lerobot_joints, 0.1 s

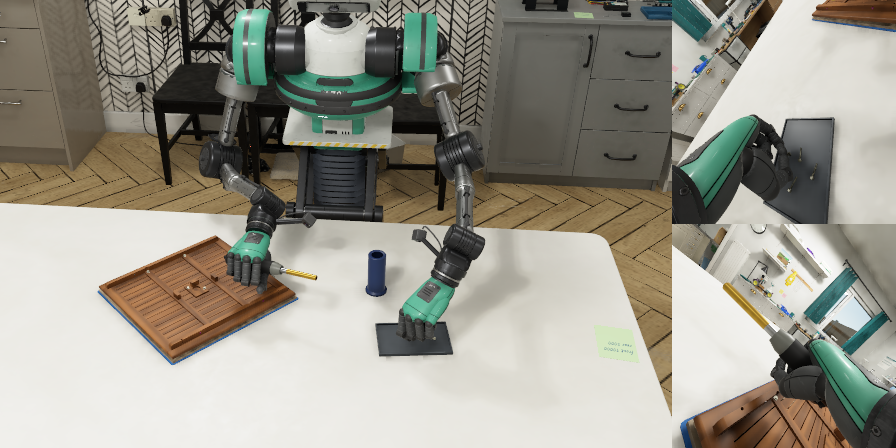R joints 21 17 -31 101 -27 -53 52, 605 -133 50, 51 -8 -86, 85 -9 51, 0, tips 36 65 102, 20 37 70, 5 35 71, -9 30 69, -21 29 68. L joints 59 19 -25 45 57 -64 -46, 677 212 19, -1 0 -100, -72 70 1, 0, tips 18 -39 106, 19 -52 107, 6 -45 63, -10 -43 57, -22 -41 52. Torso joints 232. Base. Camera 1855 156 1027, -84 -7 -53, -9 100 0
{"right_j1.pos": 20.9, "right_j2.pos": 17.5, "right_j3.pos": -30.9, "right_j4.pos": 101.2, "right_j5.pos": -27.1, "right_j6.pos": -53.2, "right_j7.pos": 51.6, "right_grip.pos": 0, "right_thumb_x.pos": 35.9, "right_thumb_y.pos": 65.2, "right_thumb_z.pos": 102.2, "right_index_x.pos": 19.7, "right_index_y.pos": 36.6, "right_index_z.pos": 70.3, "right_middle_x.pos": 5.5, "right_middle_y.pos": 34.9, "right_middle_z.pos": 70.7, "right_ring_x.pos": -8.9, "right_ring_y.pos": 29.7, "right_ring_z.pos": 69.0, "right_little_x.pos": -20.6, "right_little_y.pos": 28.6, "right_little_z.pos": 68.3, "left_j1.pos": 58.9, "left_j2.pos": 18.5, "left_j3.pos": -25.3, "left_j4.pos": 45.4, "left_j5.pos": 56.5, "left_j6.pos": -64.2, "left_j7.pos": -46.3, "left_grip.pos": 0, "left_thumb_x.pos": 17.5, "left_thumb_y.pos": -39.4, "left_thumb_z.pos": 105.9, "left_index_x.pos": 19.3, "left_index_y.pos": -52.1, "left_index_z.pos": 107.5, "left_middle_x.pos": 6.3, "left_middle_y.pos": -44.9, "left_middle_z.pos": 63.5, "left_ring_x.pos": -10.2, "left_ring_y.pos": -42.6, "left_ring_z.pos": 56.7, "left_little_x.pos": -21.5, "left_little_y.pos": -41.3, "left_little_z.pos": 51.7, "t1.pos": 232.3, "forward.pos": 0.0, "left.pos": 0.0, "turn_left.pos": 0.0}

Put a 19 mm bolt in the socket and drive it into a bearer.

{"right_j1.pos": 20.9, "right_j2.pos": 17.5, "right_j3.pos": -30.9, "right_j4.pos": 101.3, "right_j5.pos": -26.7, "right_j6.pos": -53.5, "right_j7.pos": 51.4, "right_grip.pos": 0, "right_thumb_x.pos": 33.7, "right_thumb_y.pos": 71.8, "right_thumb_z.pos": 97.8, "right_index_x.pos": 19.0, "right_index_y.pos": 44.6, "right_index_z.pos": 53.3, "right_middle_x.pos": 5.2, "right_middle_y.pos": 43.9, "right_middle_z.pos": 52.7, "right_ring_x.pos": -10.8, "right_ring_y.pos": 41.5, "right_ring_z.pos": 45.6, "right_little_x.pos": -23.6, "right_little_y.pos": 39.6, "right_little_z.pos": 44.3, "left_j1.pos": 58.8, "left_j2.pos": 18.6, "left_j3.pos": -25.3, "left_j4.pos": 45.9, "left_j5.pos": 56.5, "left_j6.pos": -64.4, "left_j7.pos": -46.0, "left_grip.pos": 0, "left_thumb_x.pos": 17.7, "left_thumb_y.pos": -42.6, "left_thumb_z.pos": 104.3, "left_index_x.pos": 19.2, "left_index_y.pos": -48.7, "left_index_z.pos": 105.1, "left_middle_x.pos": 6.2, "left_middle_y.pos": -44.6, "left_middle_z.pos": 64.1, "left_ring_x.pos": -10.6, "left_ring_y.pos": -42.2, "left_ring_z.pos": 56.9, "left_little_x.pos": -21.0, "left_little_y.pos": -40.9, "left_little_z.pos": 52.2, "t1.pos": 232.4, "forward.pos": 0.0, "left.pos": 0.0, "turn_left.pos": 0.0}
